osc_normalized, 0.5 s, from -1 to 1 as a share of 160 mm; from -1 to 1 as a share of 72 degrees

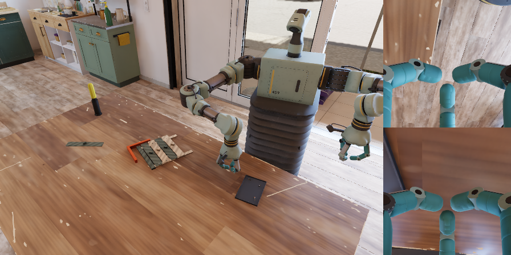R 479 -136 44, -5 4 -100, -61 -79 0, 11, tips 0 -14 132, 12 6 132, -12 7 132. L 369 296 173, 0 0 -100, -88 -47 0, 15, tips 0 15 132, 13 -8 133, -14 -8 133. Base. Camera 1307 92 844, -74 -38 -56, -44 90 -3

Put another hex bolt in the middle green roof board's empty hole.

[-0.012, 0.658, -0.041, -0.010, 0.029, -0.294, 0.86, 0.000, -0.004, 0.005, 0.020, 0.006, 0.012, -0.016, 0.011, 0.017, 0.000, 0.002, -0.001, 0.000, 0.000, 0.000, 0.79, 0.000, 0.000, 0.000, 0.000, 0.000, 0.000, 0.000, 0.000, 0.000, 0.000, 0.000, 0.000]
